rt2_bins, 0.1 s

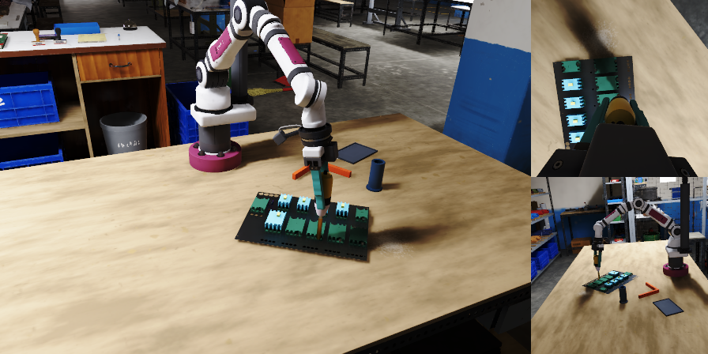R 516 91 123, 14 14 -98, 68 -73 -1, 37. Camera 1222 -380 621, -80 37 -47, 41 91 2

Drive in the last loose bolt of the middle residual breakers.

0 128 128 128 128 128 128 252
